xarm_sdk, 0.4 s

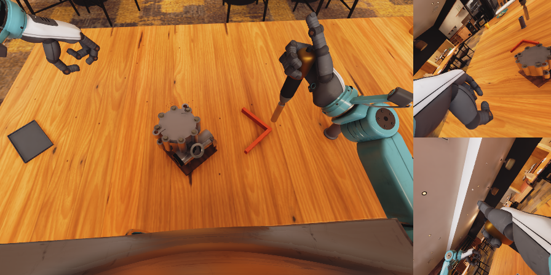R 414 -146 366, -5 96 29, 99 1 13, 0, tips 68 94 79, 21 38 82, 5 30 70. L 541 278 259, 1 0 -100, -66 75 0, 8, tips 18 -30 107, 18 -64 108, 7 -43 74. Base. Head -3 60. Camera 129 -4 601, 49 -3 -87, -6 -100 0
right.set_servo_cartesian([414.0, -146.3, 366.4, 24.7, -71.3, -112.9])
right.set_gripper_position(0)
right.move_thumb(68.1, 93.9, 79.0)
right.move_index(20.9, 37.9, 81.8)
right.move_middle(4.8, 29.7, 69.8)
left.set_servo_cartesian([541.4, 278.1, 258.6, -179.8, 0.3, -138.8])
left.set_gripper_position(73)
left.move_thumb(17.9, -30.3, 106.6)
left.move_index(17.9, -63.8, 107.7)
left.move_middle(6.6, -43.2, 74.3)
base.move(0.0, 0.0, 0.0)
head.move(-3.4, 60.5)

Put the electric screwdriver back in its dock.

right.set_servo_cartesian([437.3, -238.8, 359.8, 25.3, -71.2, -124.5])
right.move_thumb(64.4, 95.9, 79.7)
right.move_index(22.1, 38.4, 74.3)
right.move_middle(5.0, 33.5, 62.7)
left.set_servo_cartesian([541.3, 278.2, 258.6, -179.8, 0.3, -138.8])
left.move_thumb(17.9, -30.0, 105.8)
left.move_index(17.9, -63.7, 107.6)
left.move_middle(6.6, -43.2, 74.4)
head.move(-3.3, 60.6)
